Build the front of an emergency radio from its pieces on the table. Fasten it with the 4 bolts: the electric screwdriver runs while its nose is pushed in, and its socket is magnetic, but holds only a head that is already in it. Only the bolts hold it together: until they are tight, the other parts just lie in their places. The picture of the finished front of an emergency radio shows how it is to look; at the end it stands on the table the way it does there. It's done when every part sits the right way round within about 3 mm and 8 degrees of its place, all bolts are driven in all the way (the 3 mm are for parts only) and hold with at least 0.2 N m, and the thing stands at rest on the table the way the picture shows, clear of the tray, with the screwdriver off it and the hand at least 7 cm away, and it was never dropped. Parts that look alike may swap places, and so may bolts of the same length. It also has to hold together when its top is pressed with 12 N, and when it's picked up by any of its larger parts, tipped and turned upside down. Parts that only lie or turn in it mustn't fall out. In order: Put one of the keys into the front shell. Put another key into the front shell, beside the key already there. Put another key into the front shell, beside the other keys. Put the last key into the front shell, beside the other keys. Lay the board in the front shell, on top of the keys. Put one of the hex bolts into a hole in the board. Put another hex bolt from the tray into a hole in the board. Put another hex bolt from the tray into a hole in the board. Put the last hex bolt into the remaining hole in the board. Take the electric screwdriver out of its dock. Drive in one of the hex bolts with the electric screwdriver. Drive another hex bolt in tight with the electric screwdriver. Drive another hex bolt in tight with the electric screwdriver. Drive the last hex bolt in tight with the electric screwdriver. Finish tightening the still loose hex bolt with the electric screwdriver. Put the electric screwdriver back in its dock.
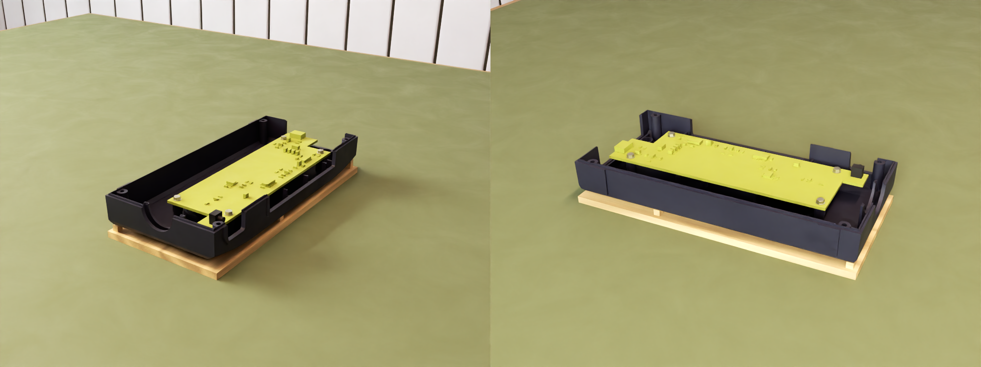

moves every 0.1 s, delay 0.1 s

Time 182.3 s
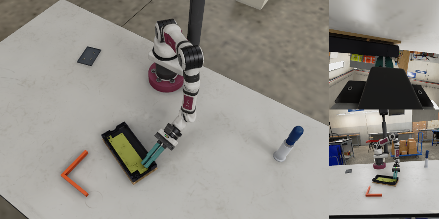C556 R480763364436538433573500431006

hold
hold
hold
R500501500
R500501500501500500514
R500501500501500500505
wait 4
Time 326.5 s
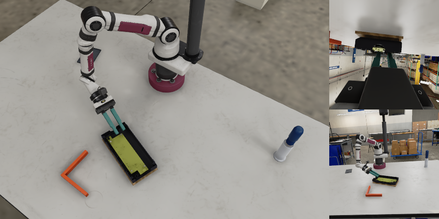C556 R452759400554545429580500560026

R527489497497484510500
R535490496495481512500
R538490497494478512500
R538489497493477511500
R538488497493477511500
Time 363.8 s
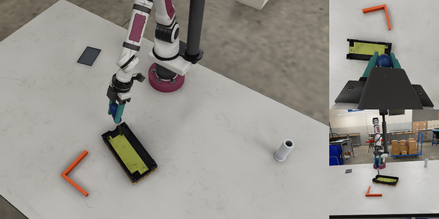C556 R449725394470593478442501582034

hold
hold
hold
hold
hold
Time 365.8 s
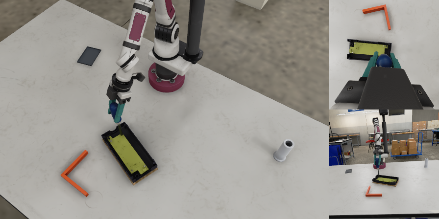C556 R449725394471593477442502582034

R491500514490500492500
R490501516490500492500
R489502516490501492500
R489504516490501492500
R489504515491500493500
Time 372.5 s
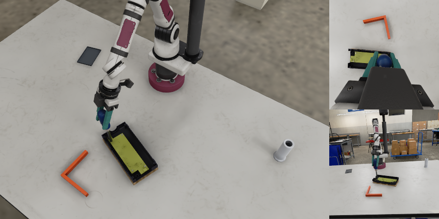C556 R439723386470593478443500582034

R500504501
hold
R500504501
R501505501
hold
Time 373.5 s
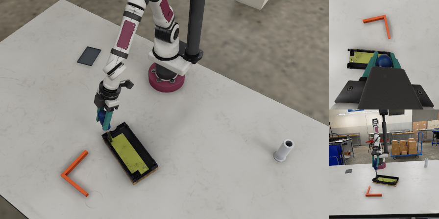C556 R439724386469593478442500582034

hold
hold
hold
hold
hold
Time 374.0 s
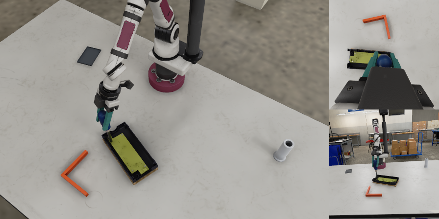C556 R439724386469593478442500582034

hold
hold
hold
hold
hold
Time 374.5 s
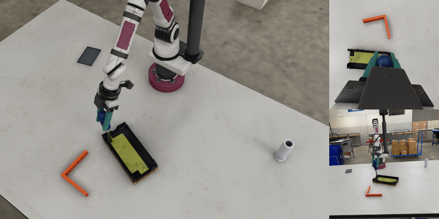C556 R439725386469593478443500582034

hold
hold
hold
hold
hold
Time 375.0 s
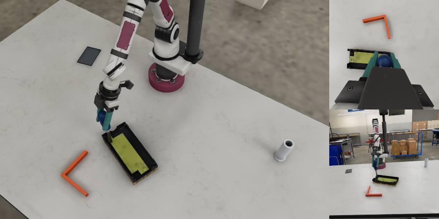C556 R439725386469593478443500582034

hold
hold
hold
hold
hold
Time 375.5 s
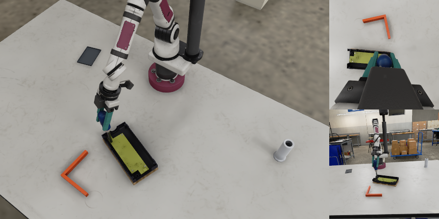C556 R439725386469593478443500582034

hold
hold
hold
hold
hold
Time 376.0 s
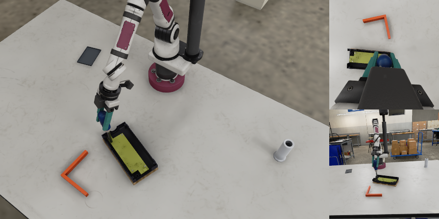C556 R439725386469593478442500582034

hold
hold
hold
hold
hold
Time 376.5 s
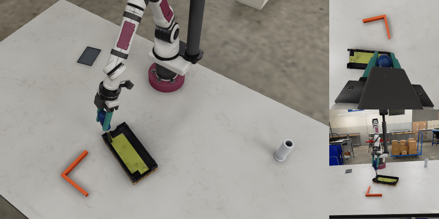C556 R439725386469593478443500582034

hold
hold
hold
hold
hold
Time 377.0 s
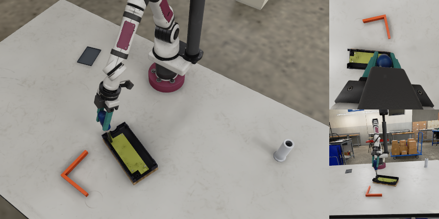C556 R439725386469593478443500582034

hold
hold
hold
hold
hold
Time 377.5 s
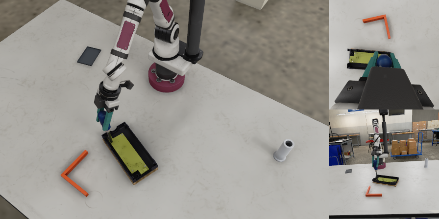C556 R439725386469593478443500582034

R501499500
R500496501499500499500
R497498506496500496500
R493499511492500494500
R490500515490500492500
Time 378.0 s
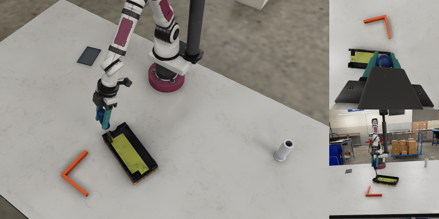C556 R438724387473593473442507581034

R489501516490500492500
R488502517490501492500
R488503517491501492500
R488503514491500493500
R490503511492500495500
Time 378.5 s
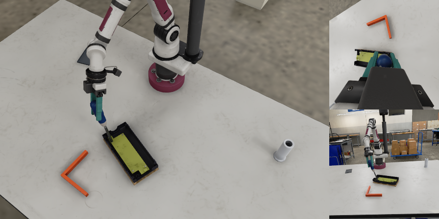C556 R432726396488588454446533578034

R495500506
R499496502
R502492498502500501500
R504489494504500503500
R508487490506500504500
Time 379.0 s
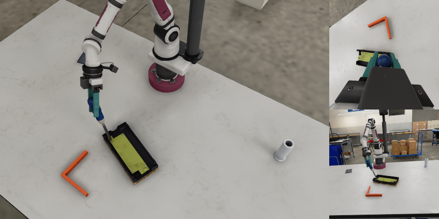C556 R431724397489587452447535577034

R512487486506500504500
R516491480505500504500
R522495475504500504500
R528496469504500504500
R532496465505500504500
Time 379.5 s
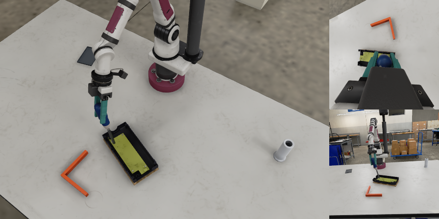C556 R439720387481590461445523580034

R533496462506500504500
R532497461506499504500
R532497462507499504500
R530497466506500505500
R524498473505500504500
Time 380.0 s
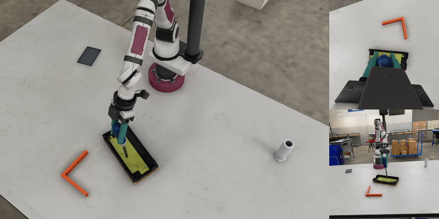C556 R458718365472592475443505582034

R518501481504500502500
R510504490
R504506496
R501504499
hold
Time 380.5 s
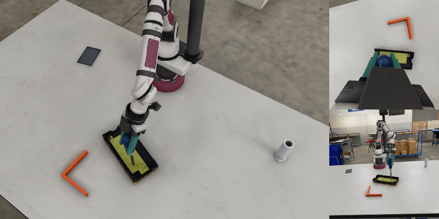C556 R463720360470593478443501582034

hold
hold
hold
hold
hold
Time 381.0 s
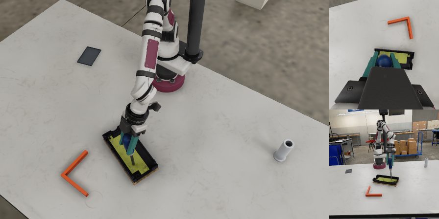C556 R463720360470593478443501582034

hold
hold
hold
hold
hold
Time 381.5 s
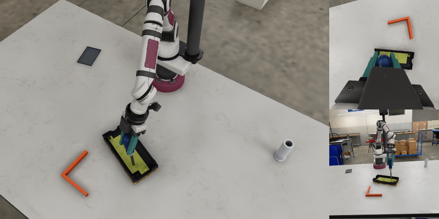C556 R463720360470593478443501582034

hold
hold
hold
hold
hold
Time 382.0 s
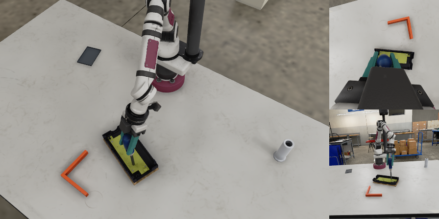C556 R463720360470593478443501582034

hold
hold
hold
hold
hold
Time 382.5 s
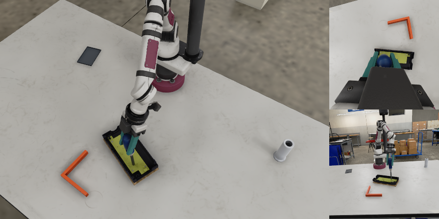C556 R463720360470593478443501582034

hold
hold
hold
hold
hold
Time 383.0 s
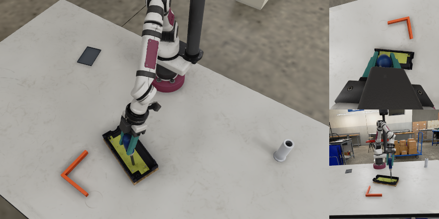C556 R463720360470593478443501582034

hold
hold
hold
hold
R501500499500500501500
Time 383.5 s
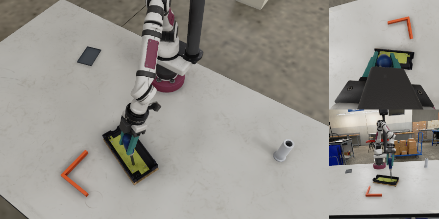C556 R463720360470593478443501582034

R504502495499500504500
R507504490497501507500
R507504491497501506500
R504502495498500502500
hold
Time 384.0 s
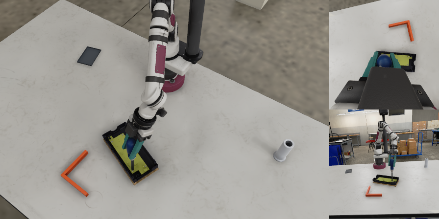C556 R466721357462589475444499583034

hold
hold
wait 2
R500500500
R500502500
R500504500
